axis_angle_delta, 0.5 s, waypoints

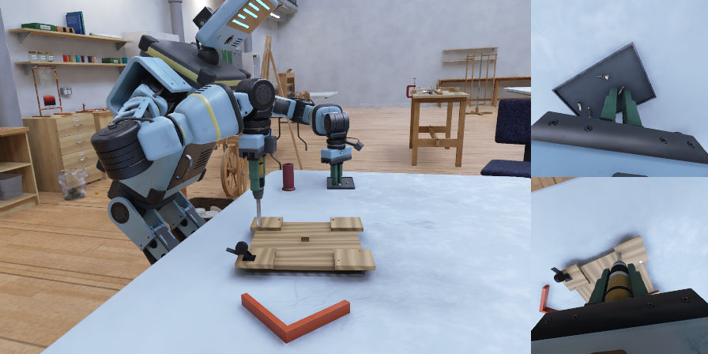R 395 -344 141, -2 0 -100, 1 100 0, 30. L 513 175 15, 0 0 -100, -54 -84 -1, 11. Base. Camera 694 -1209 385, -30 92 -24, 95 30 -4

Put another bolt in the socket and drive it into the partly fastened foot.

right position: -0.2 -0.1 -0.4; rotation: 0.30 0.94 -0.18 0.4; gripper: 0.0
left position: 0.0 0.0 0.0; rotation: 0.74 0.45 0.50 0.1; gripper: 0.0
base: 0.0 0.0 0.0
